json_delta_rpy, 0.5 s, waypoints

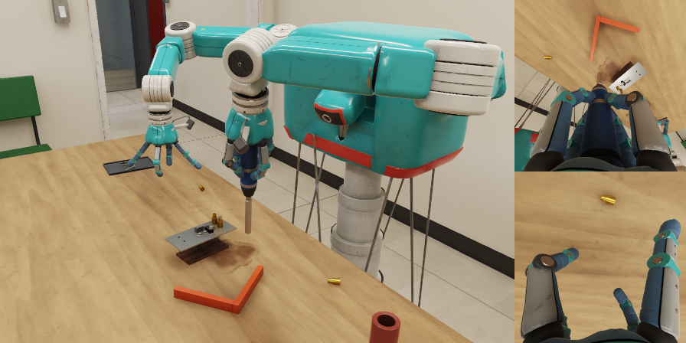R 412 -332 848, 0 1 -100, 68 74 0, 72, tips 0 -47 123, 93 0 111, 0 38 119, -93 0 111. L 457 108 1002, -13 -21 -97, 99 -1 -13, 20, tips 0 16 122, 17 0 121, 0 -17 121, -16 0 122. Base. Camera 912 726 1315, -56 -73 -38, -79 61 1

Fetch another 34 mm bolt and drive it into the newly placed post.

{"right": {"position": {"x": 5.4, "y": -123.2, "z": -13.5}, "rotation": {"roll": -0.1, "pitch": 0.2, "yaw": 31.4}, "grip": 0.26, "thumb": {"thumb_x": 0.0, "thumb_y": 19.9, "thumb_z": -11.7}, "index": {"index_x": 3.1, "index_y": 0.0, "index_z": -3.0}, "middle": {"middle_x": 0.0, "middle_y": -22.8, "middle_z": -7.2}, "ring": {"ring_x": -3.1, "ring_y": 0.0, "ring_z": -2.9}}, "left": {"position": {"x": 19.1, "y": -111.7, "z": 42.3}, "rotation": {"roll": -8.0, "pitch": 5.6, "yaw": -0.1}, "grip": 0.04, "thumb": {"thumb_x": 0.0, "thumb_y": -28.3, "thumb_z": -20.7}, "index": {"index_x": -38.0, "index_y": 2.0, "index_z": -32.0}, "middle": {"middle_x": 0.0, "middle_y": 37.0, "middle_z": -31.0}, "ring": {"ring_x": 38.0, "ring_y": 2.0, "ring_z": -33.0}}, "base": {"forward": 0.1, "left": 0.0, "turn_left": 0.0}}
